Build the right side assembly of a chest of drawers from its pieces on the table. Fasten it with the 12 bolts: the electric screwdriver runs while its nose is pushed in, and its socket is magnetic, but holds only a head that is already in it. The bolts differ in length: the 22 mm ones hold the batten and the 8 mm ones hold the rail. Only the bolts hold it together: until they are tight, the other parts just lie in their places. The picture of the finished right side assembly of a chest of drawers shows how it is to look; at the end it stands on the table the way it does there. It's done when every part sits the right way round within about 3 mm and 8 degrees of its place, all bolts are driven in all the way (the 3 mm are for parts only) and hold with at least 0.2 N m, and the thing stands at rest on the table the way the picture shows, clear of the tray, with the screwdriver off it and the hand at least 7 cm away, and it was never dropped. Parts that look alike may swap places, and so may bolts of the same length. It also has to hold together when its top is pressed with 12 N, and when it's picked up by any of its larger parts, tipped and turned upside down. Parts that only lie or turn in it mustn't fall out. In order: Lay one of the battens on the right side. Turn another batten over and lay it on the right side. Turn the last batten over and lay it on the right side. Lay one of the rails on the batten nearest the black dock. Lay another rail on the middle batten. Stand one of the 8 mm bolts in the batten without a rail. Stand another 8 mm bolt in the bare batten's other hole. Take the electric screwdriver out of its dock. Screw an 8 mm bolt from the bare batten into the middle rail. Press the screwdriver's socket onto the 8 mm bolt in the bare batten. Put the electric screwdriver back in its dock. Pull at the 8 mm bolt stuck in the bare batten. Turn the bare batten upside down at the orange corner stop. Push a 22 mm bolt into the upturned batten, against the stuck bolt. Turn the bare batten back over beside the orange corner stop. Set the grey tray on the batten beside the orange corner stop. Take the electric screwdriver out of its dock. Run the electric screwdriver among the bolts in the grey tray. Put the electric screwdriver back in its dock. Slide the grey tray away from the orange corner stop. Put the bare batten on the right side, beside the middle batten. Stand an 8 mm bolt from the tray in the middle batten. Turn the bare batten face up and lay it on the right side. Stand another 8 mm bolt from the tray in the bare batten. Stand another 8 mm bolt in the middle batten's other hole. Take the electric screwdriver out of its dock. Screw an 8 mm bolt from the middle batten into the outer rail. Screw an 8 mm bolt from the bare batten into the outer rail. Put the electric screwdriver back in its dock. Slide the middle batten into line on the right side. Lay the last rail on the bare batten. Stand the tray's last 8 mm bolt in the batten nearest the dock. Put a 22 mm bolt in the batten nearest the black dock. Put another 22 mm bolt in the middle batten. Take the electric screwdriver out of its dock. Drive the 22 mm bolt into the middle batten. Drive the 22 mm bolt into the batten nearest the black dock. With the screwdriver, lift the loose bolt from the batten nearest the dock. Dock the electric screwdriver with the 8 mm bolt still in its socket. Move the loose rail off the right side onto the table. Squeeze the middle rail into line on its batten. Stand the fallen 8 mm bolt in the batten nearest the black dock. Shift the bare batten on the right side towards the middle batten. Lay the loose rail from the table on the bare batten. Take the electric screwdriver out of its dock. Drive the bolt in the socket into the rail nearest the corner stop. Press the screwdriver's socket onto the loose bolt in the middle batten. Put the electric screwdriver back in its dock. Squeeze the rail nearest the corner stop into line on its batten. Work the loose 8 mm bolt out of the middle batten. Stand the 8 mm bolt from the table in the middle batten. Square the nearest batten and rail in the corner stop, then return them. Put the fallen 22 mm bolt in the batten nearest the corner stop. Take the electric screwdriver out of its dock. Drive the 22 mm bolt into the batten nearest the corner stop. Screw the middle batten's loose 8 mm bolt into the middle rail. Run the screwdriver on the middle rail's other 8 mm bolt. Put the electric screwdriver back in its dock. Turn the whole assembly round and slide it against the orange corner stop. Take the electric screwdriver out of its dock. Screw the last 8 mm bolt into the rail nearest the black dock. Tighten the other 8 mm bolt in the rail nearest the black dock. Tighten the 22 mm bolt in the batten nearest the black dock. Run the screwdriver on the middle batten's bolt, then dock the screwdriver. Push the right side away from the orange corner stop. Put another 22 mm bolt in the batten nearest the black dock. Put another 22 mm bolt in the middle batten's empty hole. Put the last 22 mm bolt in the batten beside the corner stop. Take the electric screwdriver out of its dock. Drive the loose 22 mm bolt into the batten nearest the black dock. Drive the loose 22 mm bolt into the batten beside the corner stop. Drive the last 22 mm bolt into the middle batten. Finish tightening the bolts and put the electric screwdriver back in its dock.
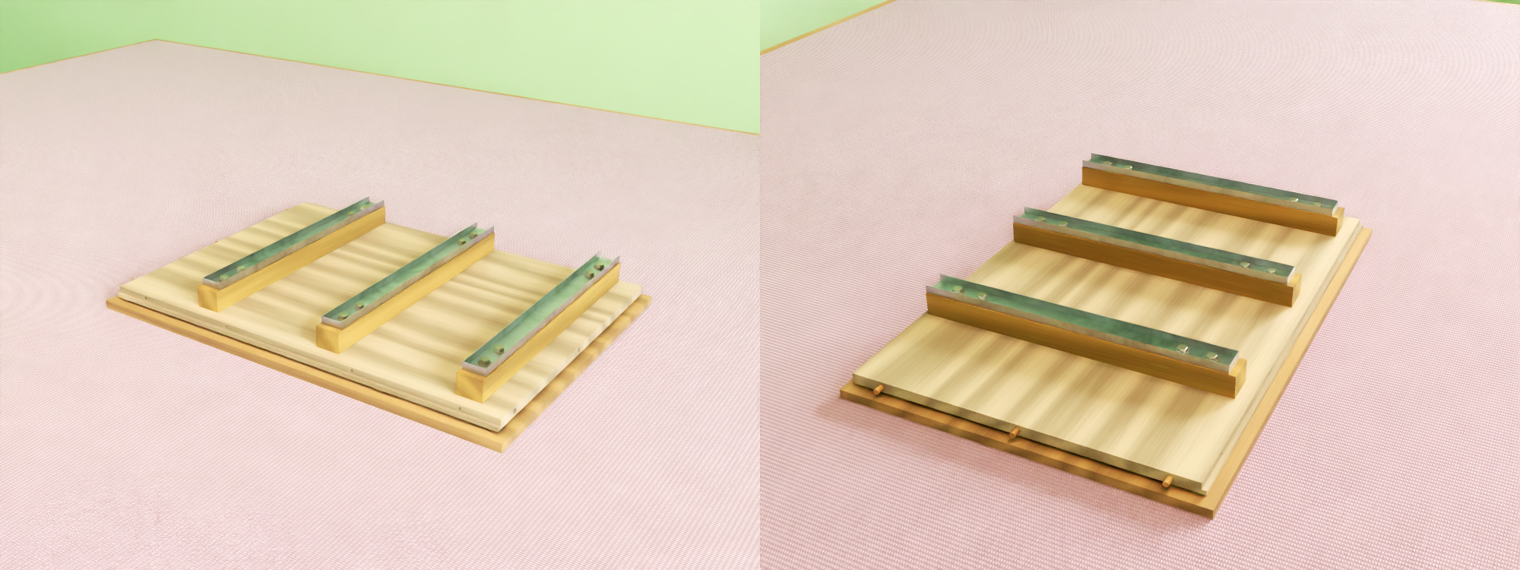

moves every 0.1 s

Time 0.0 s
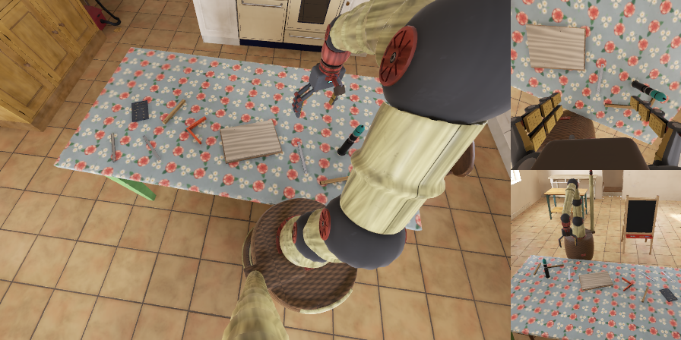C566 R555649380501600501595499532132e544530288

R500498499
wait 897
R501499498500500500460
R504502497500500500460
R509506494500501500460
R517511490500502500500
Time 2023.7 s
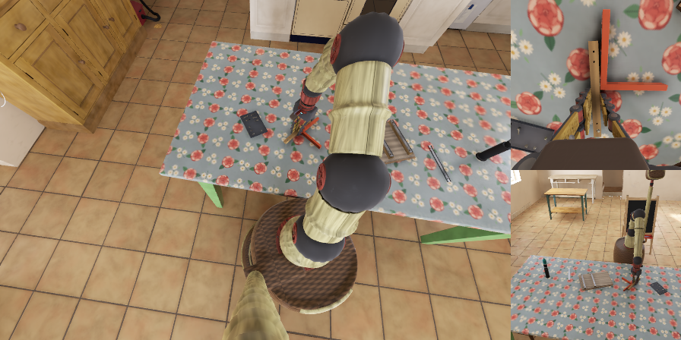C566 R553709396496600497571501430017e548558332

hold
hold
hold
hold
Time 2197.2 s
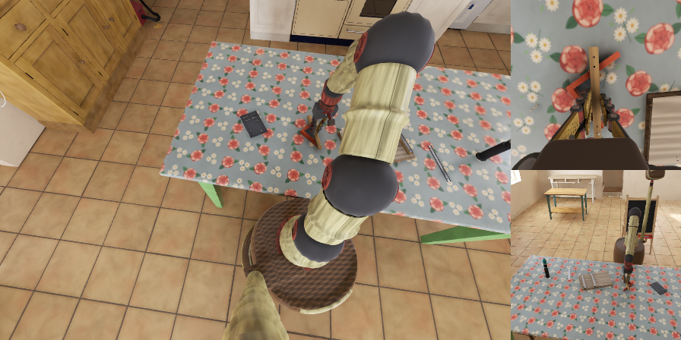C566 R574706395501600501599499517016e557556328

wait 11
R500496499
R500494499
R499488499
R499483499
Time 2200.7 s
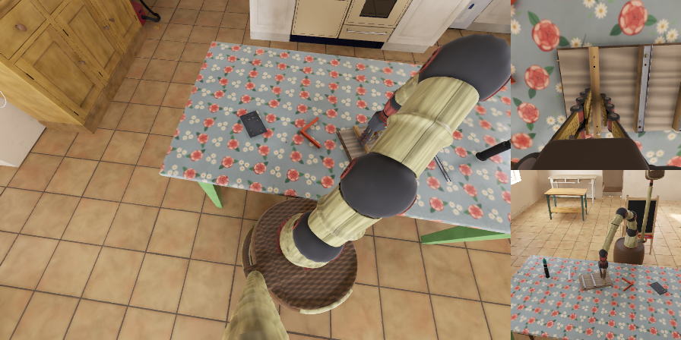C566 R630704378501600501598499522016e585559319

hold
hold
hold
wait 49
R500500498
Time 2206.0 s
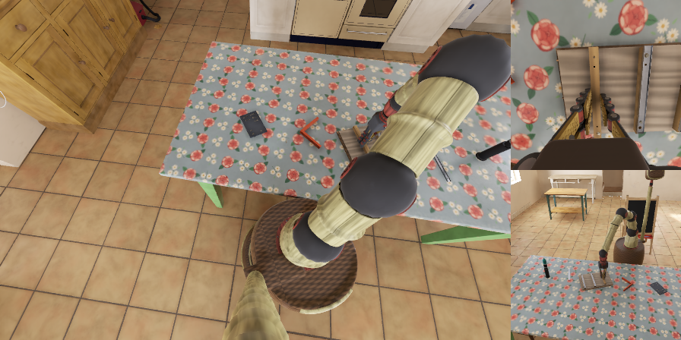C566 R630704378501600501598499522016e585559320

R500502498500499499500
R500503498
R499504498
R499504498
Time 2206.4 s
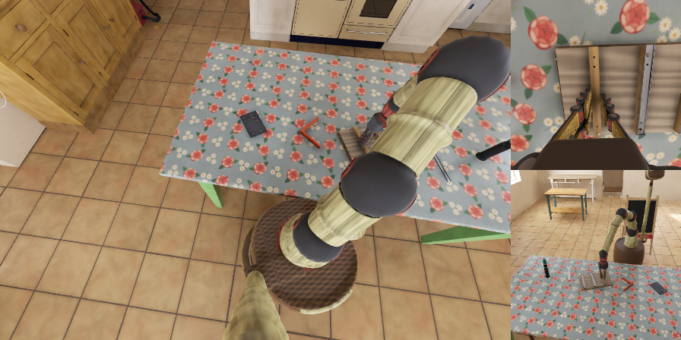C566 R631706378501600501597499523016e585560320

R500503499
R500502499
hold
hold
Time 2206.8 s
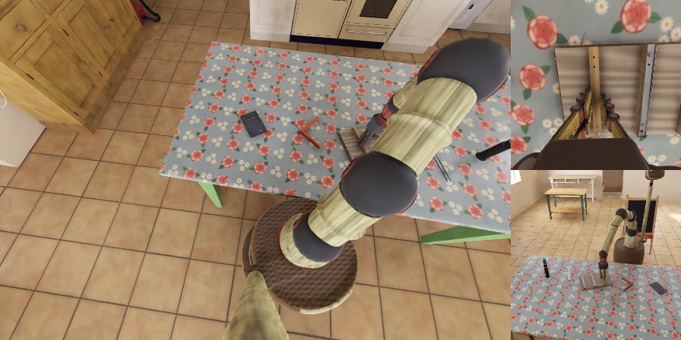C566 R631707378501600502597499523016e586561321

hold
hold
hold
hold
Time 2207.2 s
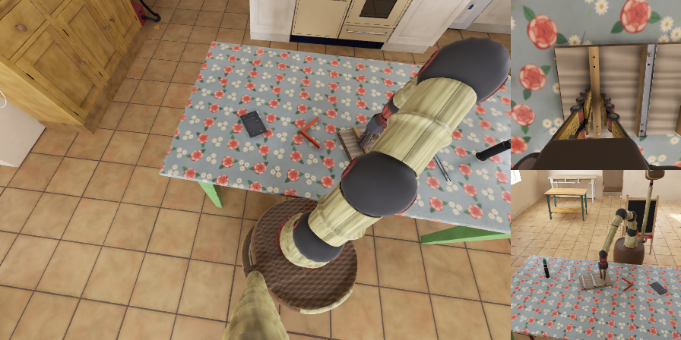C566 R631707378501600502597499523016e586561321

hold
hold
hold
hold
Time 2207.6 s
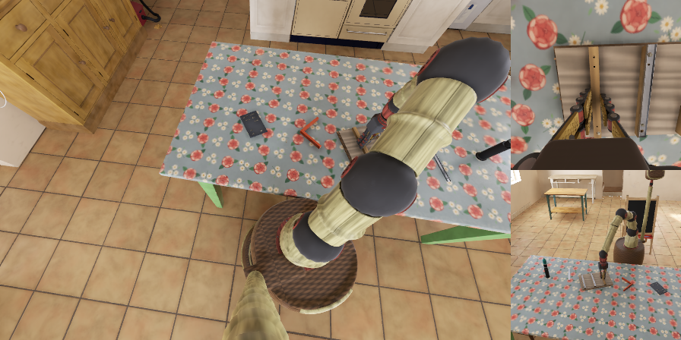C566 R631707378501600502597499523016e586561321

hold
hold
hold
hold
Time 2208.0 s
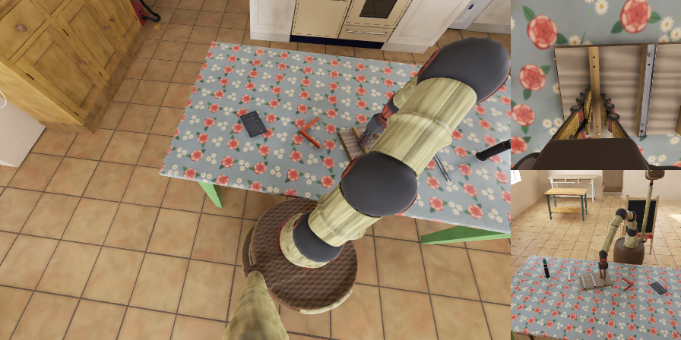C566 R631707378501600502597499523016e586561321

hold
hold
hold
hold
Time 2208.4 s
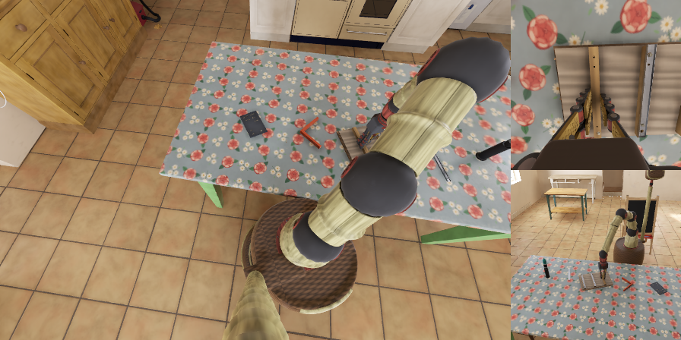C566 R631707378501600502597499523016e586561321

hold
hold
hold
hold
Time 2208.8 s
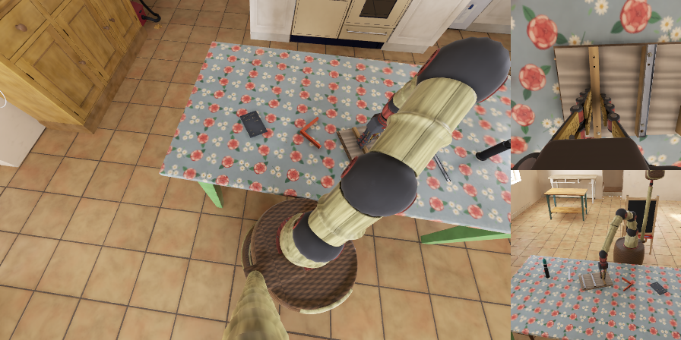C566 R631707378501600502597499523016e586561321

hold
hold
hold
hold
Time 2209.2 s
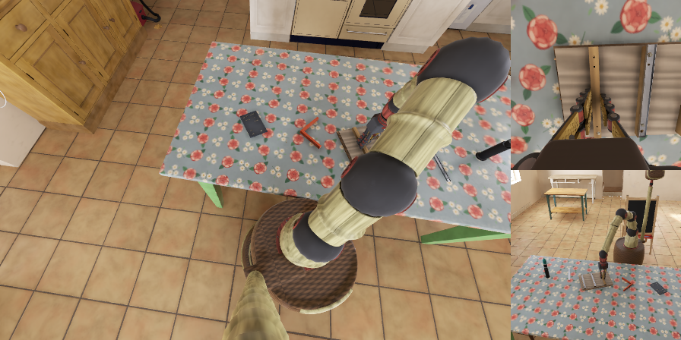C566 R631707378501600502597499523016e586561321

hold
hold
hold
hold
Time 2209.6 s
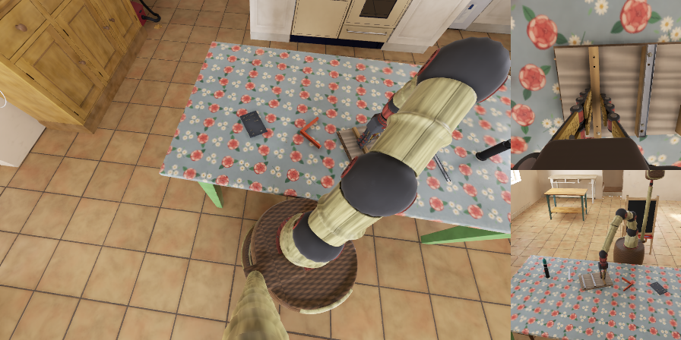C566 R631707378501600502597499523016e586561321

hold
hold
hold
hold
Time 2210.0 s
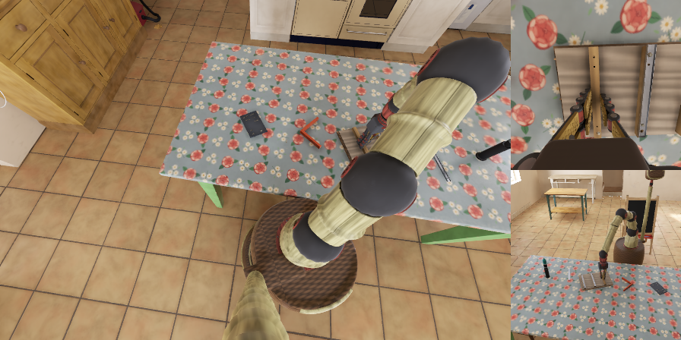C566 R631707378501600502597499523016e586561321

hold
hold
hold
hold
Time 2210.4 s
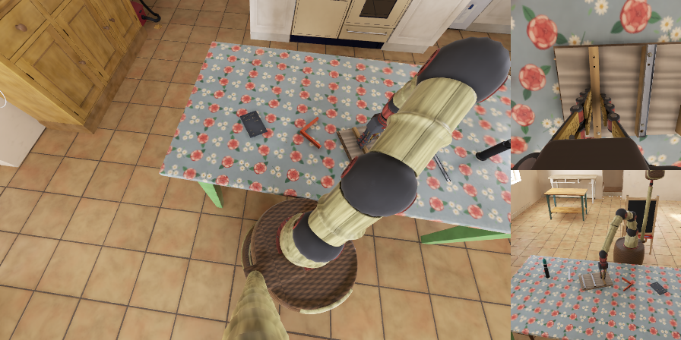C566 R631707378501600502597499523016e586561321

hold
hold
hold
hold
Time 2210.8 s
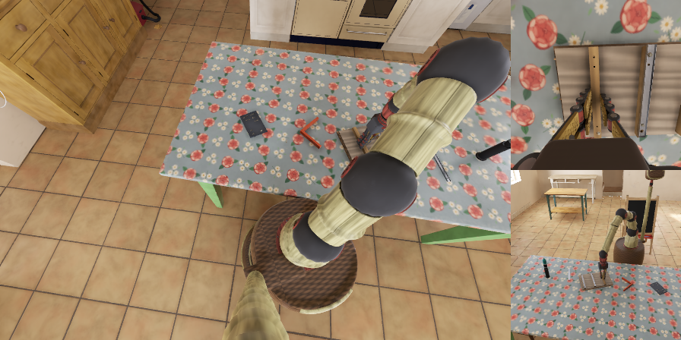C566 R631707378501600502597499523016e586561321

hold
hold
hold
hold
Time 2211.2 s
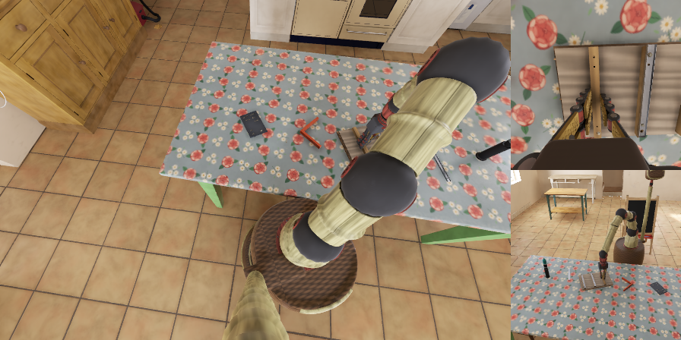C566 R631707378501600502597499523016e586561321

hold
hold
hold
hold
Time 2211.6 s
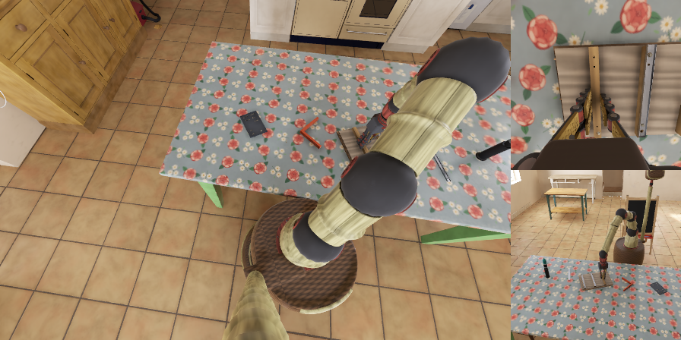C566 R631707378501600502597499523016e586561321

hold
hold
hold
hold
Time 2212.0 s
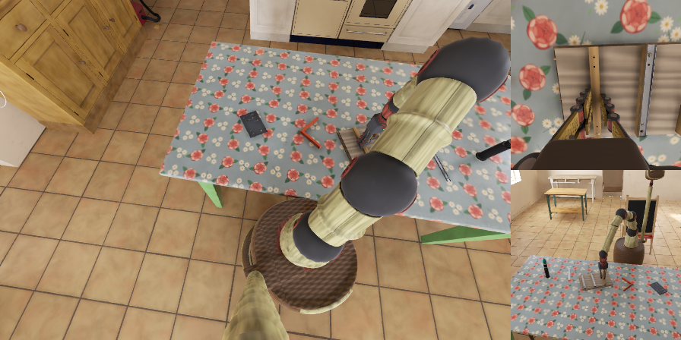C566 R631707378501600501597499523016e586561321

R499501498
hold
hold
hold
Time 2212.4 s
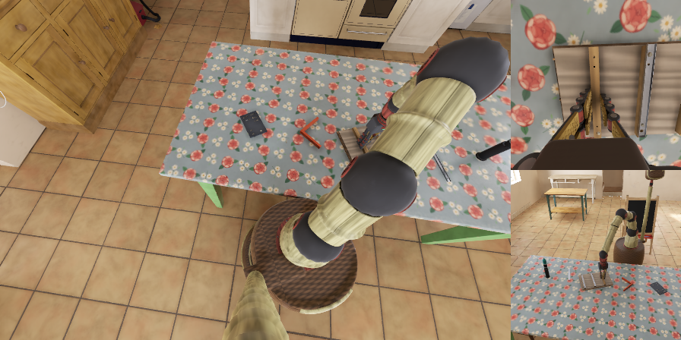C566 R631707378502600501597498522016e586561321

R499501498500500500500
R500501499499501500500
hold
hold
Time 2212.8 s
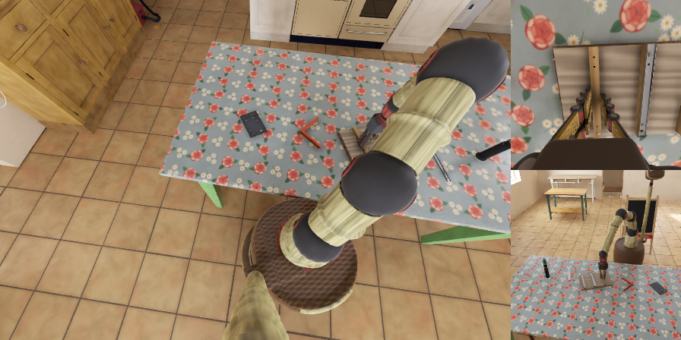C566 R631707378501600500598499522016e586561321

hold
hold
hold
hold
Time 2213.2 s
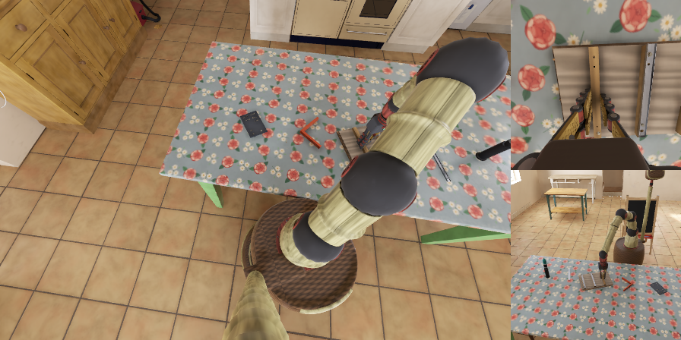C566 R631707378501600500598499522016e586561321

hold
hold
hold
hold
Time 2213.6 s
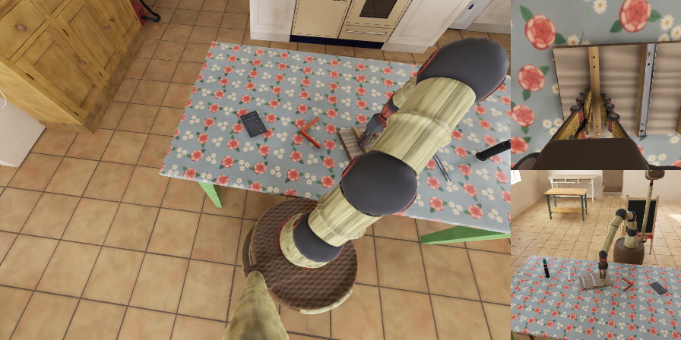C566 R631707378501600500598499522016e586561321

hold
hold
hold
hold
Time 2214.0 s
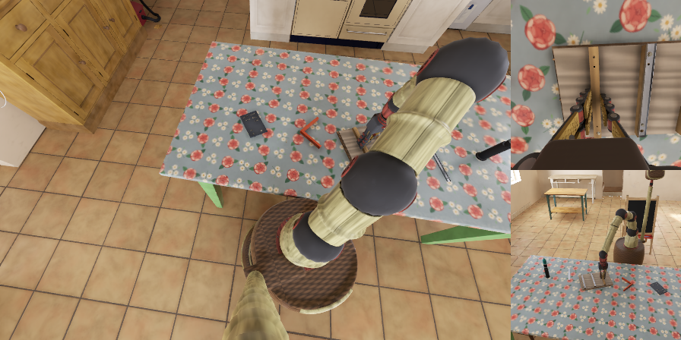C566 R631707378501600500598499522016e586561321

hold
hold
hold
hold
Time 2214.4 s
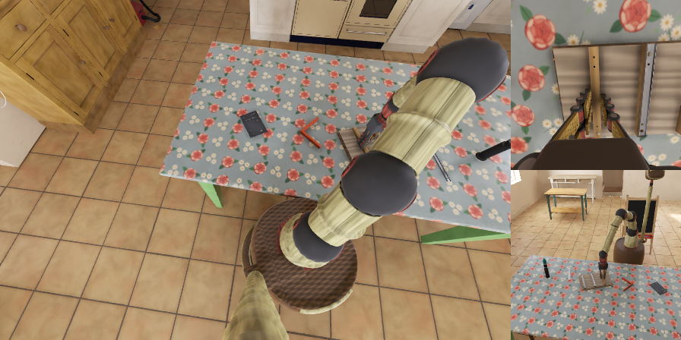C566 R631707378501600500598499522016e586561321

hold
hold
hold
hold
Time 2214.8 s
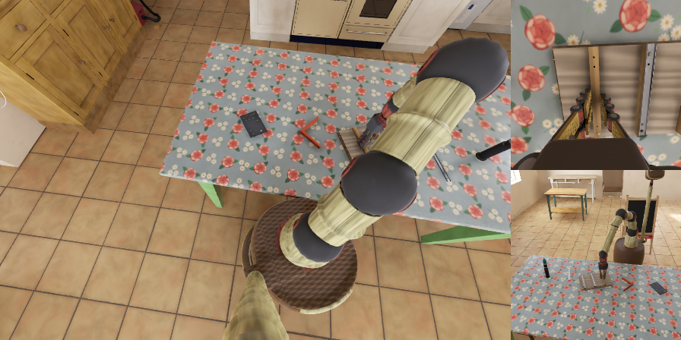C566 R631707378501600500598499522016e586561321

hold
hold
hold
hold
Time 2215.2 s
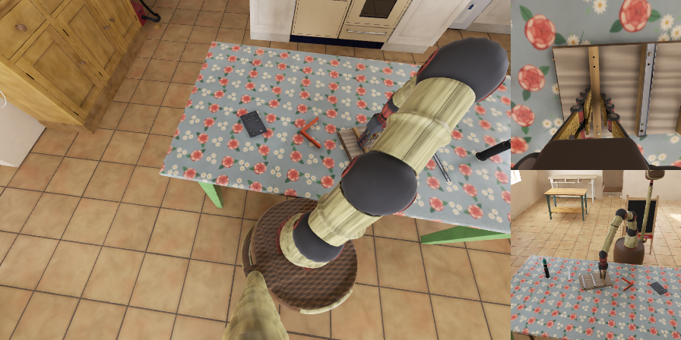C566 R631707378501600500598499522016e586561321

hold
hold
hold
hold
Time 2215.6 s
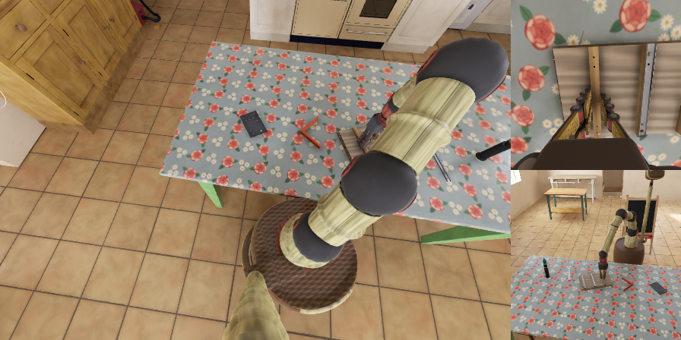C566 R631707378501600500598499522016e586561321

hold
hold
hold
hold
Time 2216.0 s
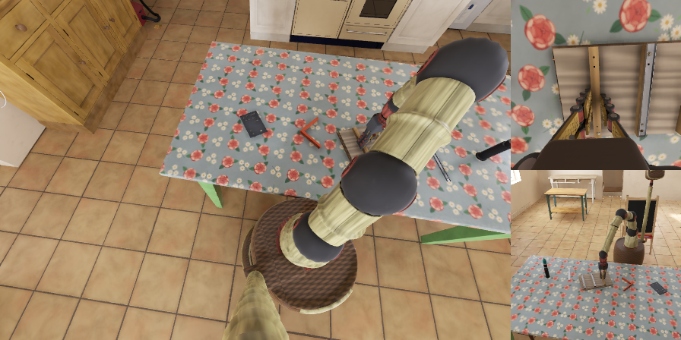C566 R631707378501600500598499522016e586561321

hold
hold
hold
hold
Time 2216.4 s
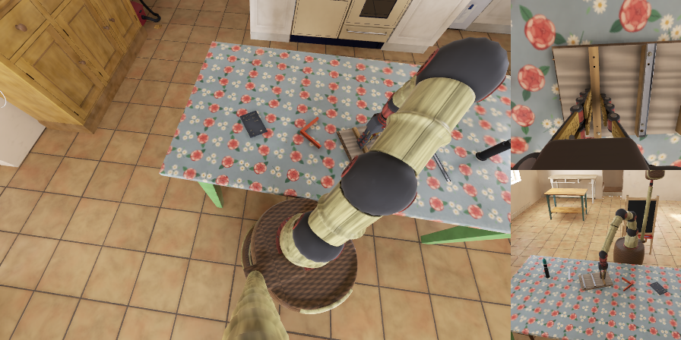C566 R631707378501600500598499522016e586561321

hold
hold
hold
hold
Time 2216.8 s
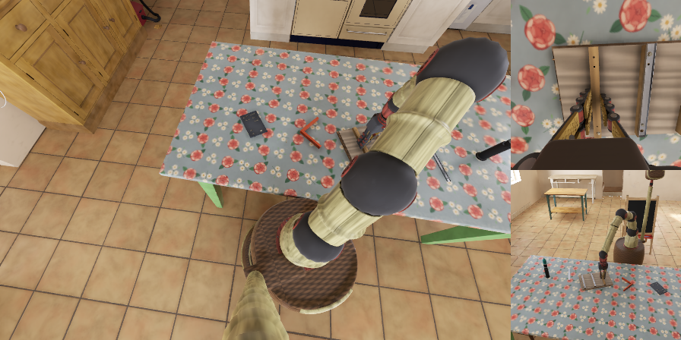C566 R631707378501600500598499522016e586561321

hold
hold
hold
hold
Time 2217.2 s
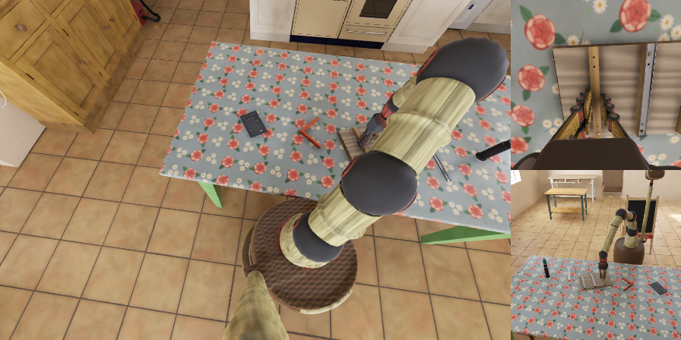C566 R631707378501600500598499522016e586561321

hold
hold
hold
hold
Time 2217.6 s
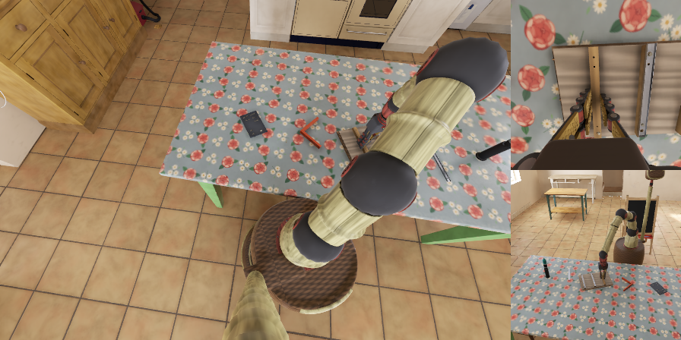C566 R631707378501600500598499522016e586561321

hold
hold
hold
hold
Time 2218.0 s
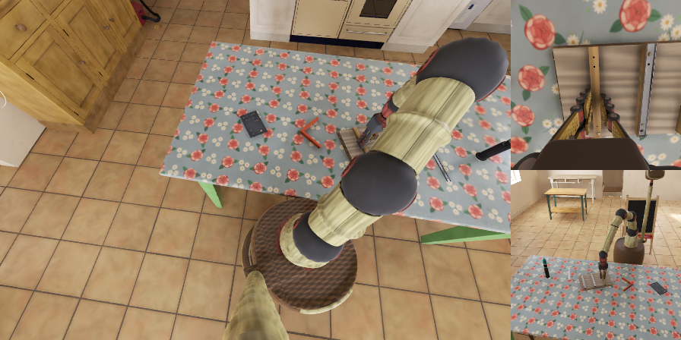C566 R631707378501600500598499522016e586561321

hold
hold
R499501498
hold
